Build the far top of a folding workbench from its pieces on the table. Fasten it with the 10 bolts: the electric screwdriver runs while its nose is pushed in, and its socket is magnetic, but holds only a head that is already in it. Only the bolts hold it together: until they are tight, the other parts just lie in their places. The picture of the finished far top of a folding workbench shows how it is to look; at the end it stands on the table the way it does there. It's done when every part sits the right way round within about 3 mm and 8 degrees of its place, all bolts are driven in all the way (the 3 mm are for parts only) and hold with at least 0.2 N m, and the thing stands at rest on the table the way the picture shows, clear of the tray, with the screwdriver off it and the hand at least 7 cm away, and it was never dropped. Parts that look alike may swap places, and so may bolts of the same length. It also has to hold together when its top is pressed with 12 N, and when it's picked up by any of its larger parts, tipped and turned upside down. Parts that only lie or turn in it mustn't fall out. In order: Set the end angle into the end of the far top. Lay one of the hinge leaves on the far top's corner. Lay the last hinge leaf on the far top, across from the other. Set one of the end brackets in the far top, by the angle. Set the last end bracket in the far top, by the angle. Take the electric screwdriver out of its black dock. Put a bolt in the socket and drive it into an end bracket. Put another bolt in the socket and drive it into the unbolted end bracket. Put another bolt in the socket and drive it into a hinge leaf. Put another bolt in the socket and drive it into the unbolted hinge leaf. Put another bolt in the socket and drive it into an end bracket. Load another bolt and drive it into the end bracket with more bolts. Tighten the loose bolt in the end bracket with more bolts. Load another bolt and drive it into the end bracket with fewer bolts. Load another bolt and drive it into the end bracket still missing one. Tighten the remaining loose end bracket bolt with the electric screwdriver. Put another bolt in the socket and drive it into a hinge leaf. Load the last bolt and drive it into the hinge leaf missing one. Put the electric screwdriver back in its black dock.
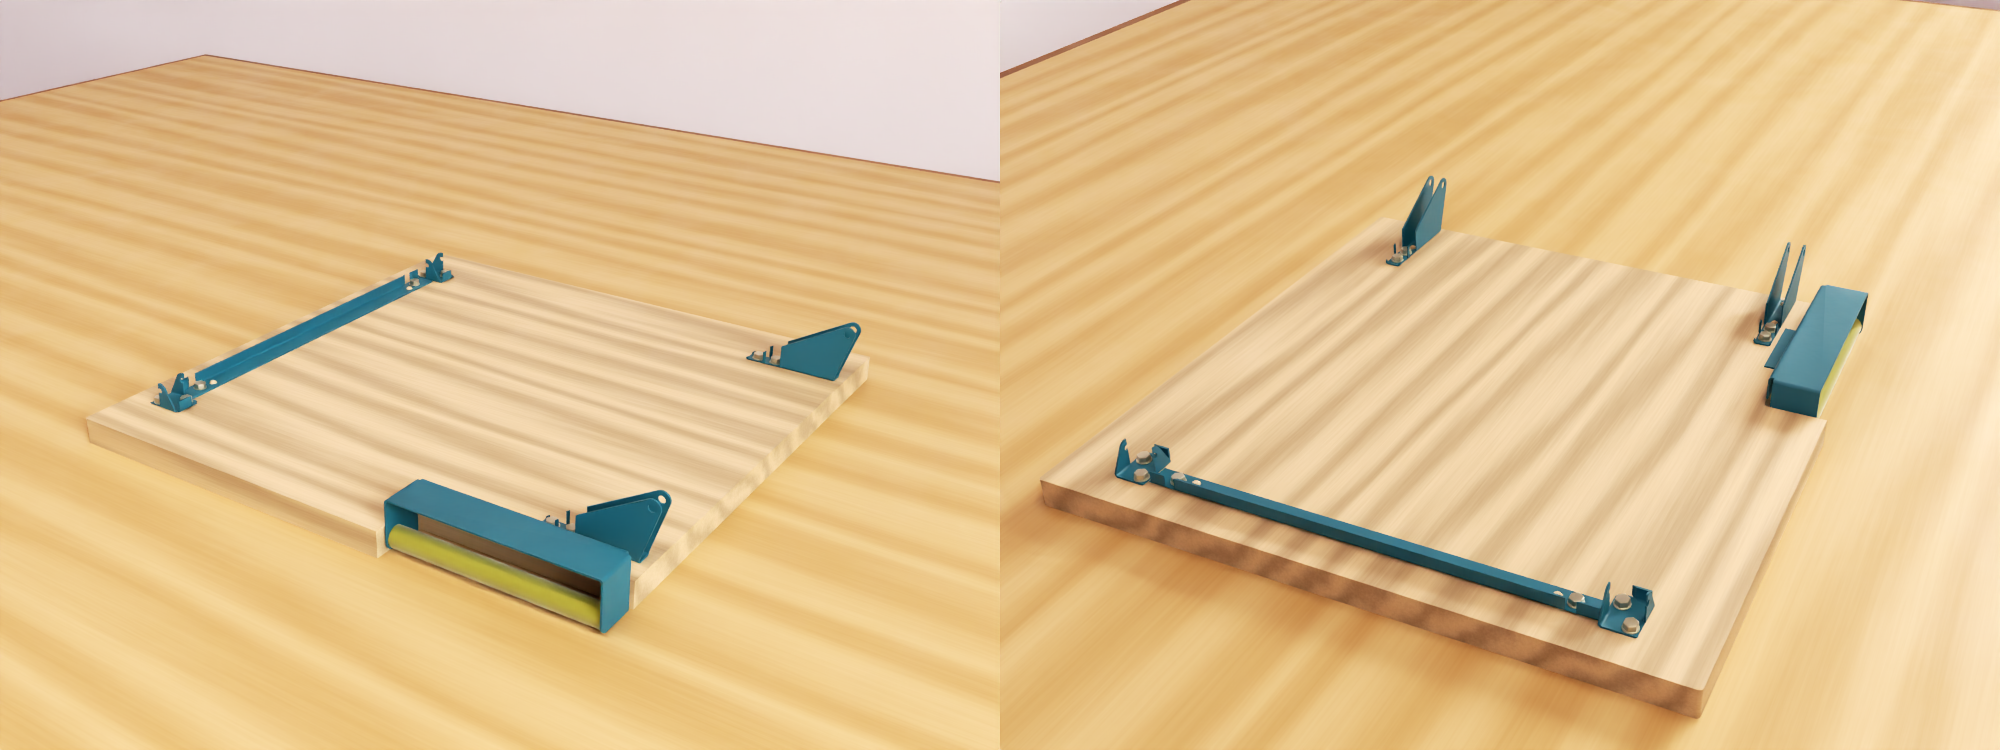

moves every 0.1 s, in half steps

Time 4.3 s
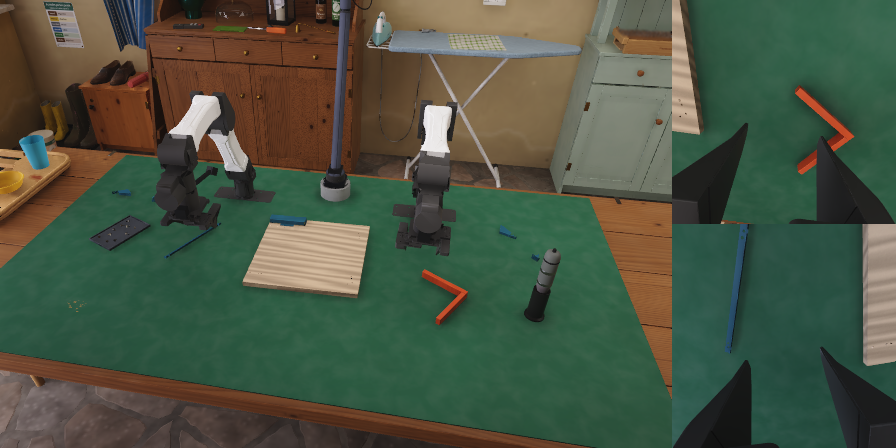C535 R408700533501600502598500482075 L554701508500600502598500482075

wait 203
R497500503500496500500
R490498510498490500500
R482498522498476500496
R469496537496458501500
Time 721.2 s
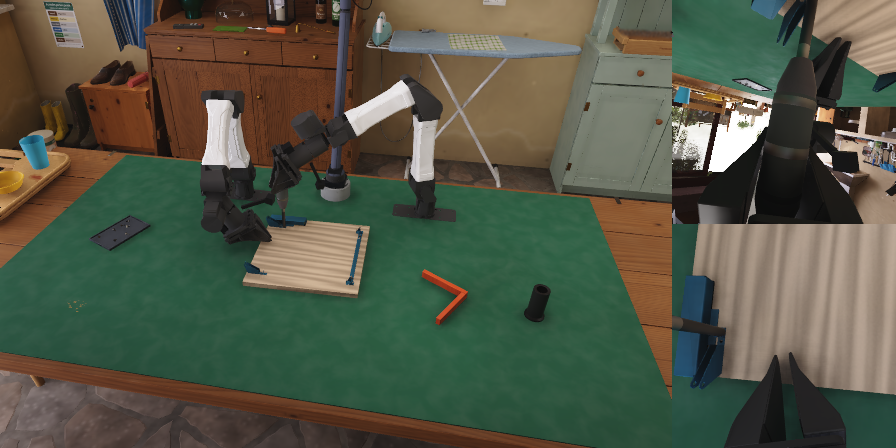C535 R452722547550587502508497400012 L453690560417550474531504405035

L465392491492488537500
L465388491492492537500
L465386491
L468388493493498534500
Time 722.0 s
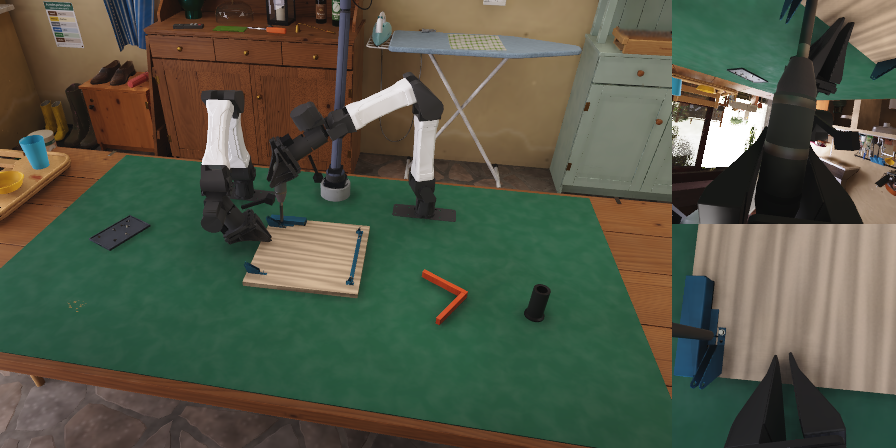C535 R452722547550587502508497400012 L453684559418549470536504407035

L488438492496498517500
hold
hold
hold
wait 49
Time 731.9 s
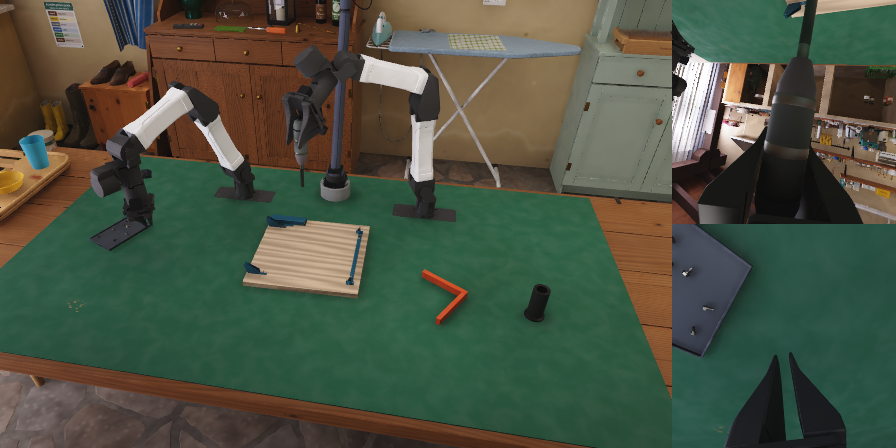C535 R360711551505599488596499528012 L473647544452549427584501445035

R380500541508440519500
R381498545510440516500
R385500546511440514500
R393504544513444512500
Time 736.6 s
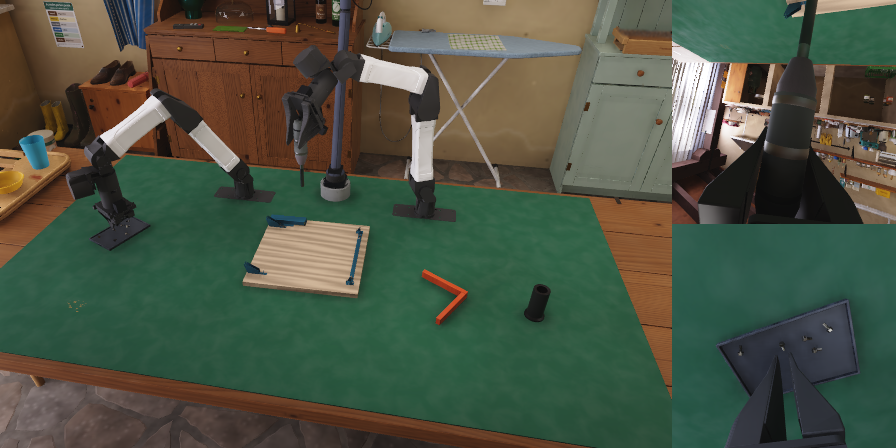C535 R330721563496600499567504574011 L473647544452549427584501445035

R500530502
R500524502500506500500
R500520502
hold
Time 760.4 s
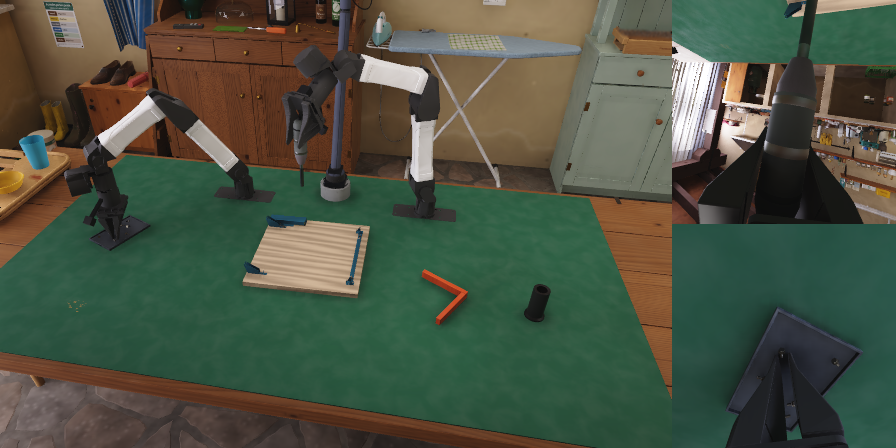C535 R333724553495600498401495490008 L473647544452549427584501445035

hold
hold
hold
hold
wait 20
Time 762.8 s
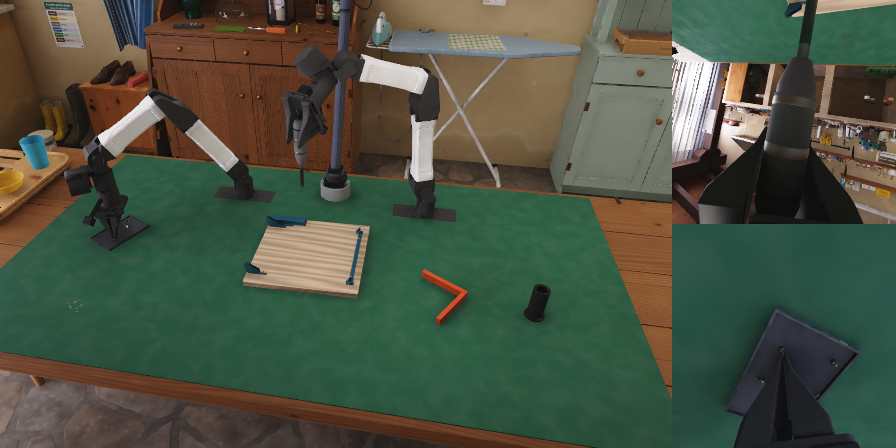C535 R333724553495600498401494490001 L473647544452549427584501445035

hold
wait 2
R502504500
R500488498500500500500
R501468496
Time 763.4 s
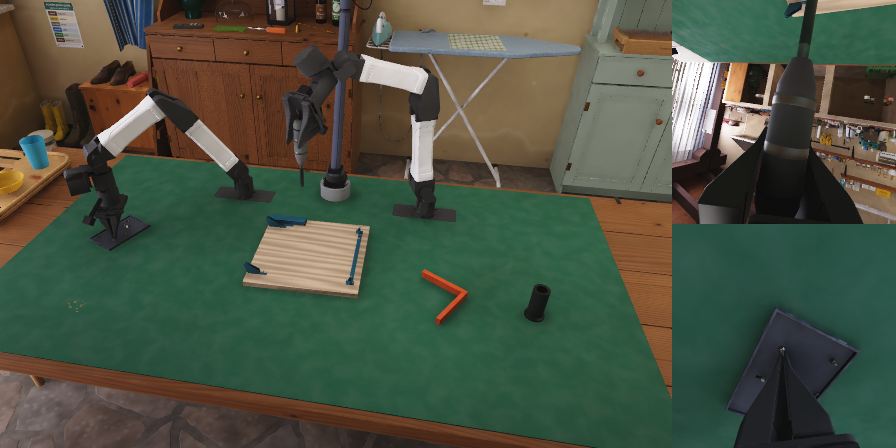C535 R333723553495600498401495490001 L473647544452549427584501445035

R503450495
R505432493498498500500
R512420487496494501500
R529426473494486499500
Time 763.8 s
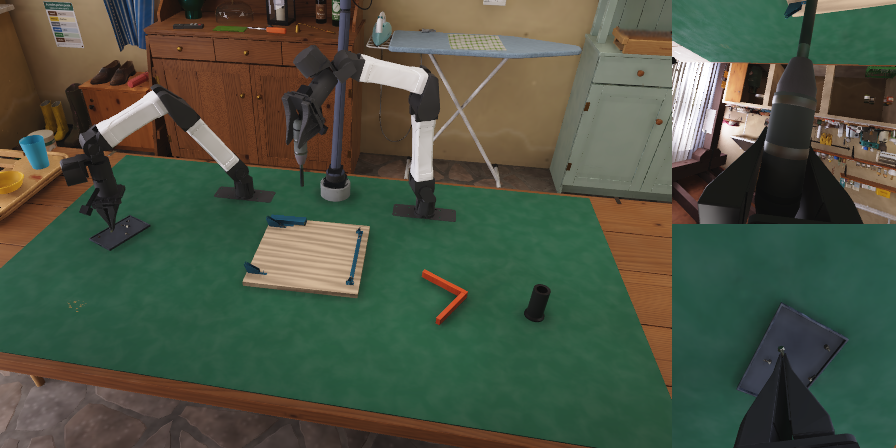C535 R335713551496600497401496488001 L473647544452549427584501445035

R558446457490478494500
R584466443488468490500
R598476433483464487500
R608480433483460487500
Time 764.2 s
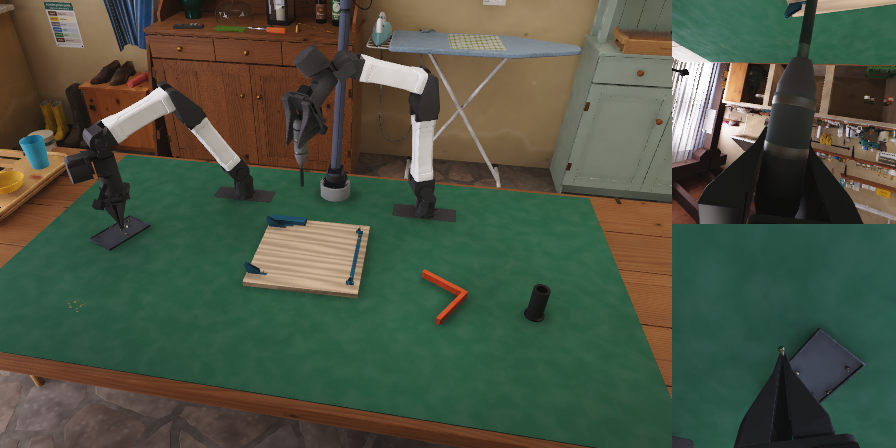C535 R348708542503599489404500471001 L473647544452549427584501445035

R613480436482460485500
R616480440482458485500
R619482447482458485500
R623482455482458483500
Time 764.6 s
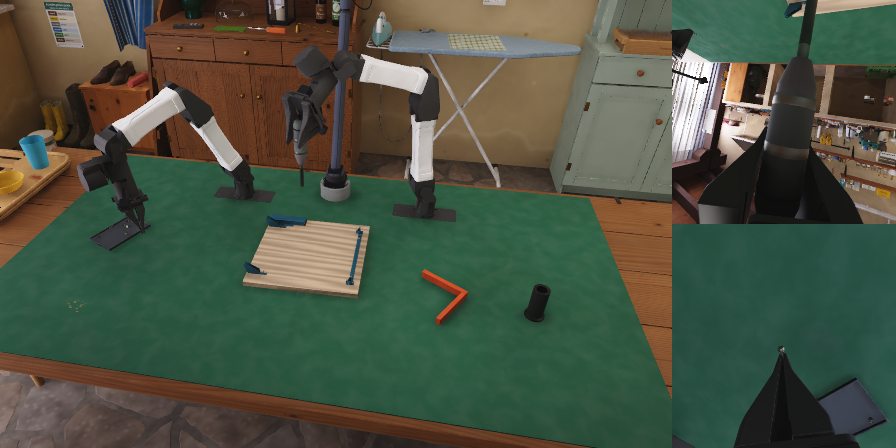C535 R368705532516597482415504448001 L473647544452549427584501445035

R626482460482458483500
R628480466484458481500
R631480473484458481500
R633480481484458481500
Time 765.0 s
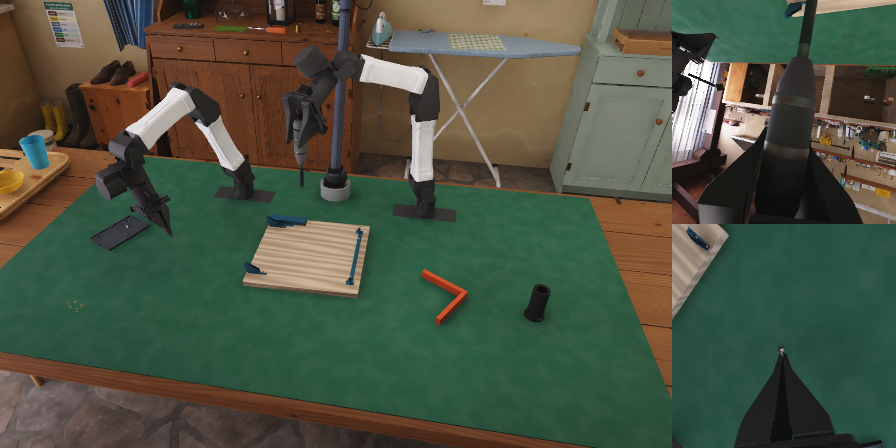C535 R390702526531592478431507428001 L473647544452549427584501445035

R635482489483458479500
R633482498485458479500
R632482504485458479500
R631482510485458477500
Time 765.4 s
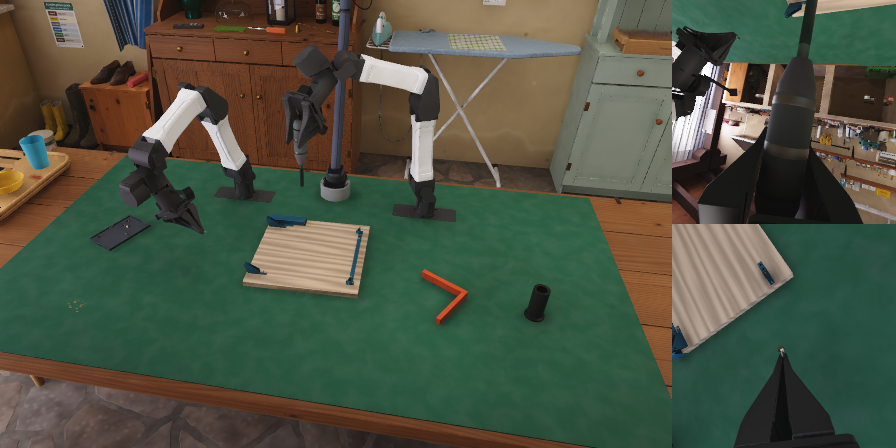C535 R413699525548586480451507413001 L473647544452549427584501445035

R633480518484458475500
R631478527486458474500
R628476533488458474500
R625476540488458472500
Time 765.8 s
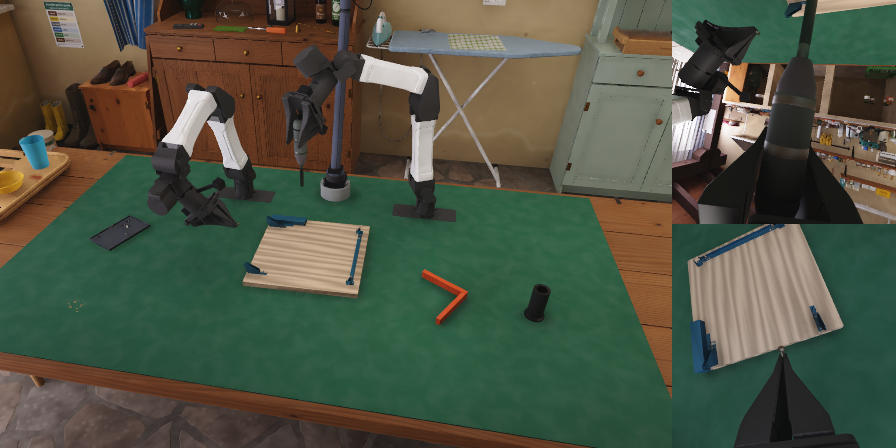C535 R435696529565576488476506403001 L473647544452549427584501445035

R623476549488458472500
R622476559489458470500
R617474566491458469500
R612474574493460467500
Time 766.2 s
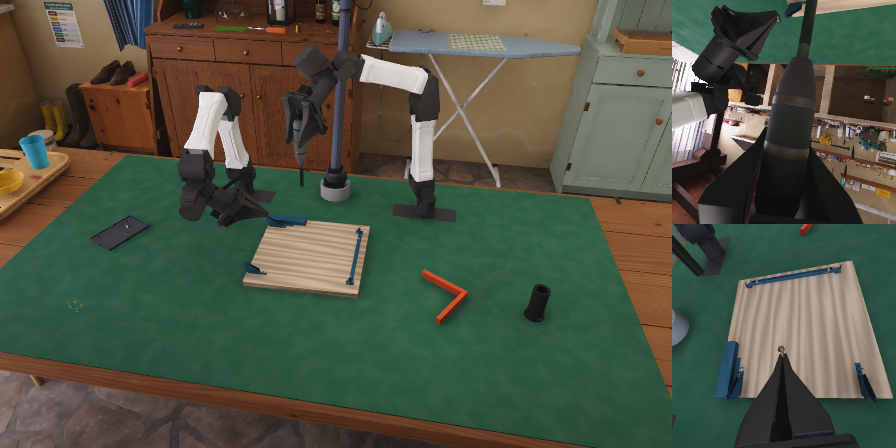C535 R456692539578562502501502400001 L473647544452549427584501445035

R606474581495460466500
R598476581495464468500
R583480570496472474500
R567486553500480482500
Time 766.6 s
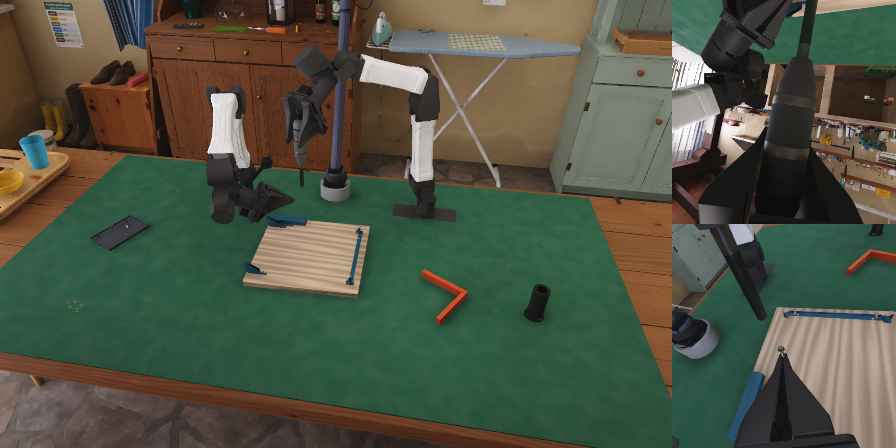C535 R472688552586548517520498402001 L473647544452549427584501445035

R546492533
R529494518
hold
hold
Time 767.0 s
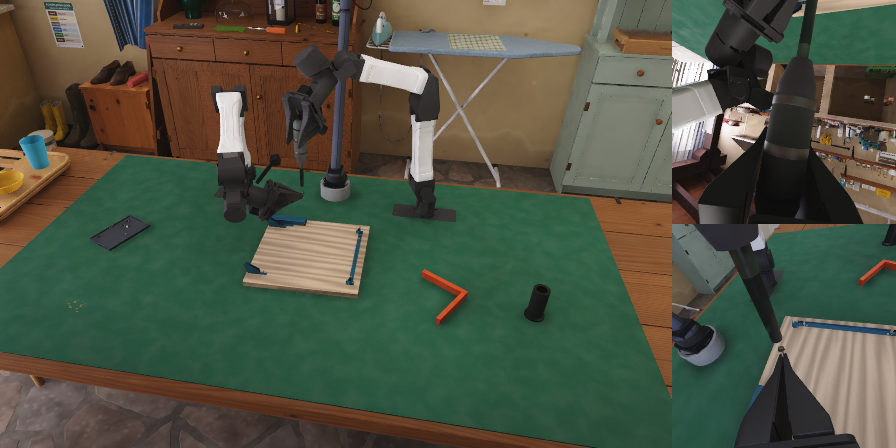C535 R477688554587546520523498403001 L473647544452549427584501445035

R503498503500500498500
hold
hold
R502498502
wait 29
L495468495
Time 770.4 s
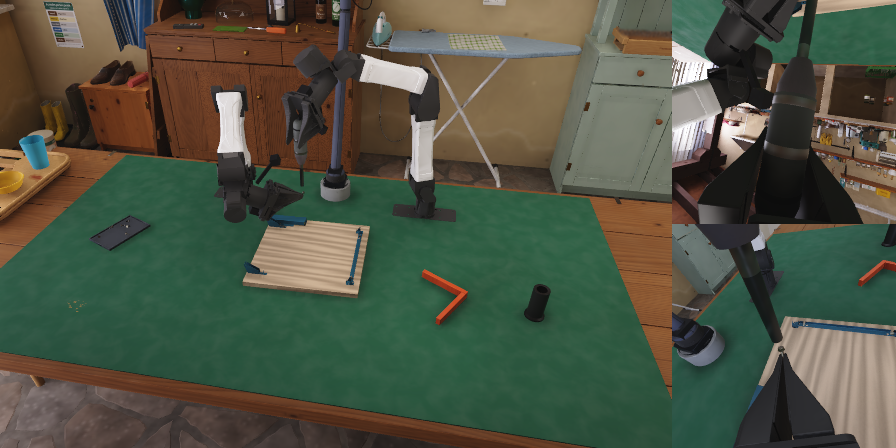C535 R477688555587546520523498403001 L473647544452549427584501445035

R500500500500500500500 L495476497
L495482497
L495482497494498518500
L495476495494498518500
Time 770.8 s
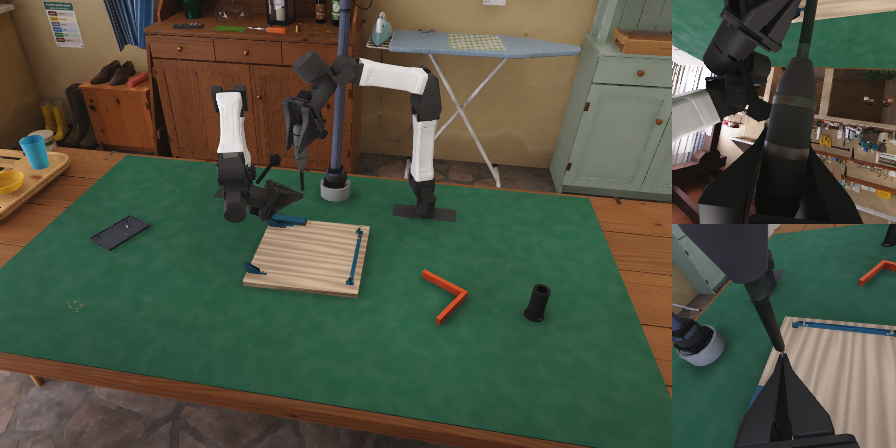C535 R476688554587546520523498403001 L473651544452549427584501445035

R500498500 L495470495
R502492500500500498500 L494472499495500515500
R504486499501500494500 L498476498496500511500
R503482497500502492500 L500482500498500509500
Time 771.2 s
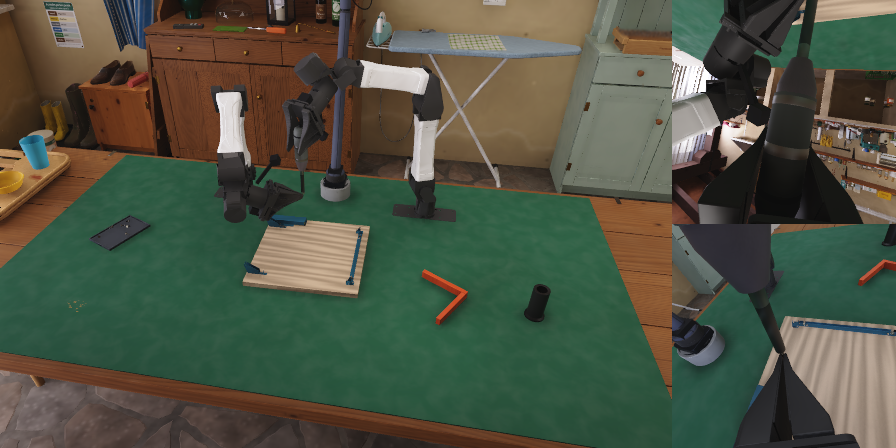C535 R476688554587546520523498403001 L473652544452549428584501445035

R506480499 L502484502498498509500
R503478497 L503484503
L502484500
L504484501
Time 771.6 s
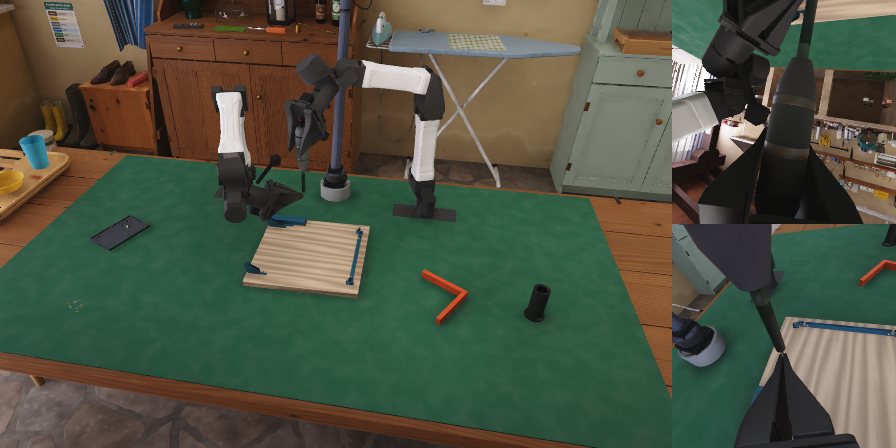C535 R477688555587546520523498403001 L474652544452549427584502446035

R503480497500502490500 L504484501
R503480497503502477500 L504488499499500504500
R503480497508502461500 L499494496498502502500
R506480499512504452500 L492494500498520502500
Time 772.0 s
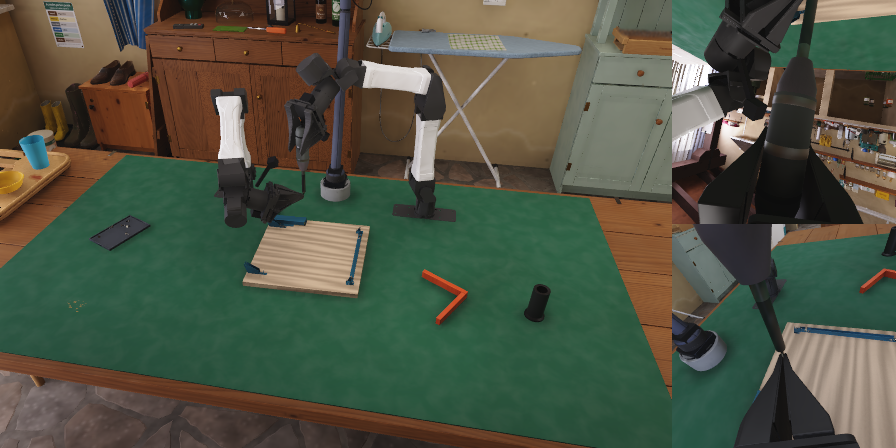C535 R477688555591537521523498403001 L474652544451549428583502445035

R506480499512504450500 L487492505498540502500
R506476499510504461500 L486490509499556504500
R501476494 L484490512499562506500
L487490513499564506500
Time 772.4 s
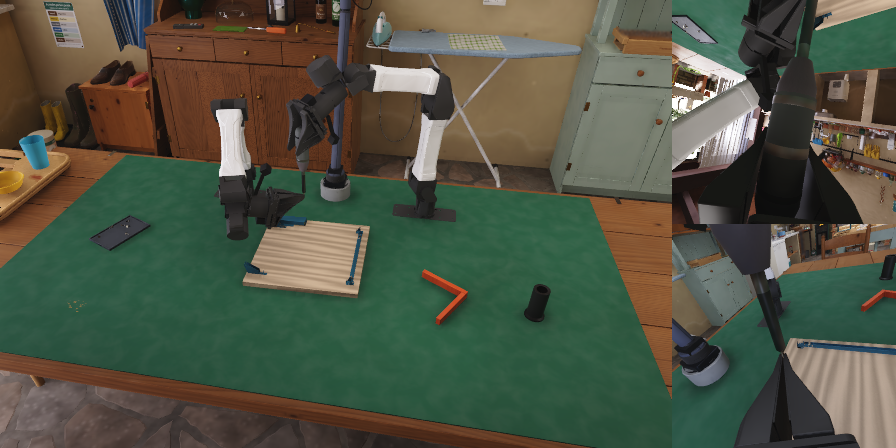C535 R477689555595522523523499403001 L472653546431550448562503421035

L487488513499564504500
L488486513497564505500
L491488514497564507500
L493486516497566507500
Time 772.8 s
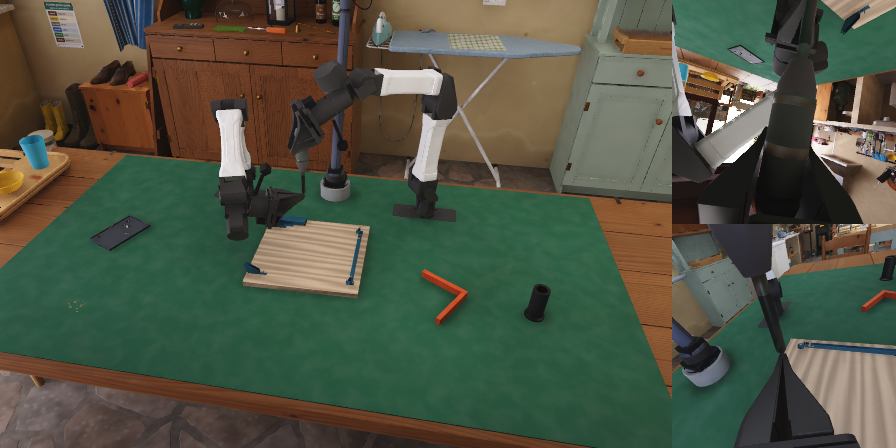C535 R477688555595521523523499403001 L470654549417551478528504404035

L495486515497566507500
R503478493502504489500 L497488515499564504500
L499486515499562504500
L500488508499544504500
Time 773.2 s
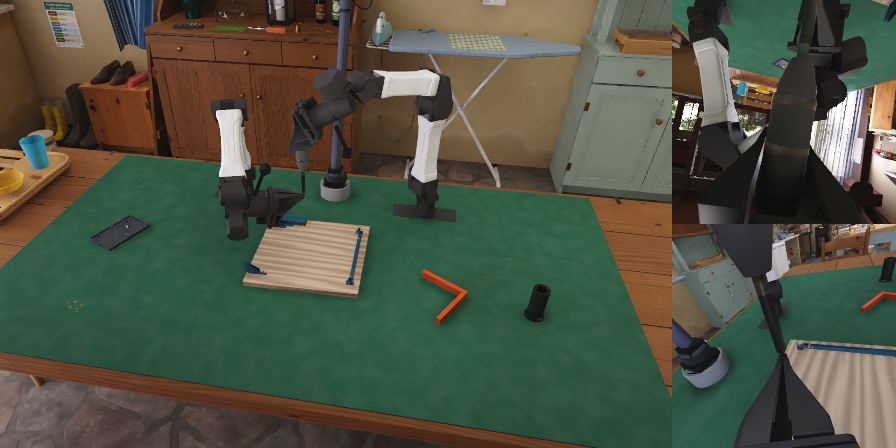C535 R477688556595521523523499403001 L470653553414550512490506401035

L500488500
R501486494501504494500 L499482494495508507500
R501492496501502496500 L498472490494502510500
R502496500500500498500 L495468489492502512500
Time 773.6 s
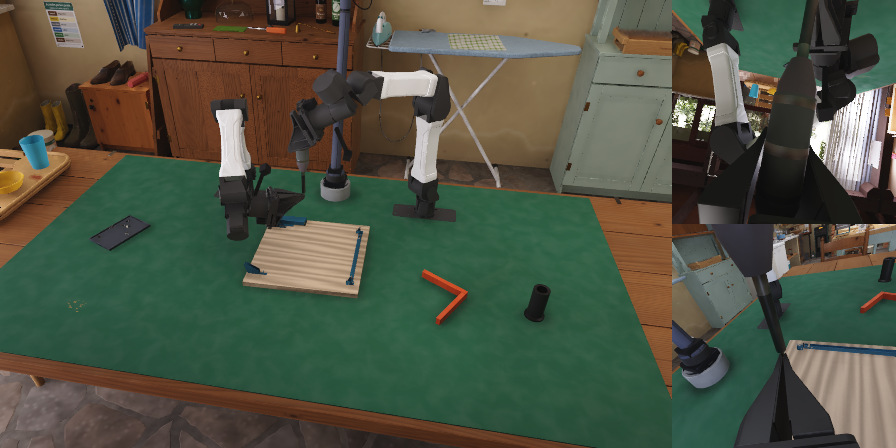C535 R477688555595521522523499403001 L470653553415549517484506401035

R500500500 L494464489
L494464491490500512500
hold
hold
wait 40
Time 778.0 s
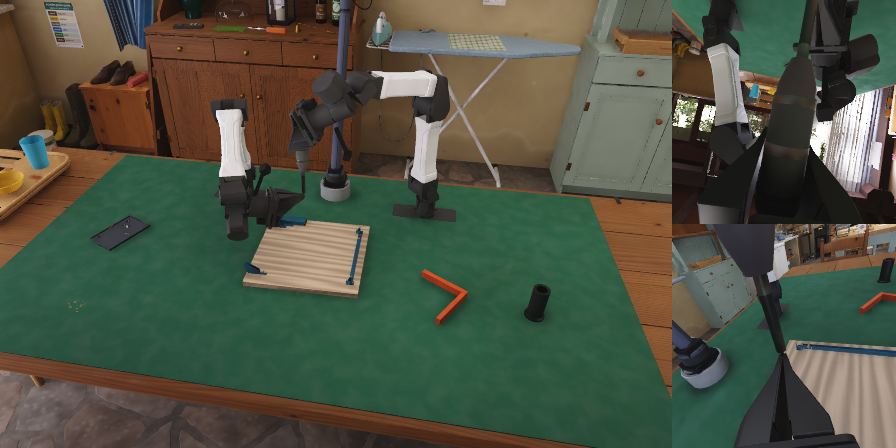C535 R477688555595521522523499403001 L470653553415550517484507402035

R500500502500500500515 L494462491491500514500
R500500500500500500511 L493460495491502514500
L492460500493504516500
L490458502
R500500500
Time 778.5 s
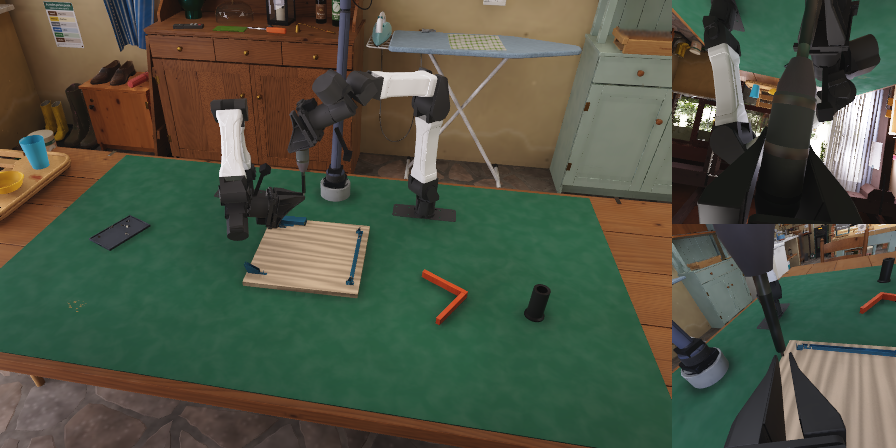C535 R477688555595521522523499403012 L470653553415549518483507402035

R493502497
R487504495500500502500
R473506490
R463506488
